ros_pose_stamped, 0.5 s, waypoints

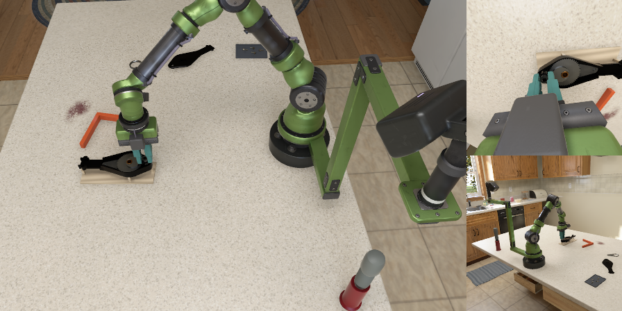R 428 69 71, 0 0 -100, 100 4 0, 16. Camera 249 765 891, -5 -64 -77, -100 8 0
pose: {position: {x: 0.4282, y: 0.0686, z: 0.0712}, orientation: {x: -0.694, y: -0.720, z: 0.000, w: 0.002}}
gripper: {position: 0.0162}

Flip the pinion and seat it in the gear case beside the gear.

pose: {position: {x: 0.4283, y: 0.0686, z: 0.0648}, orientation: {x: -0.694, y: -0.720, z: -0.001, w: -0.001}}
gripper: {position: 0.0002}
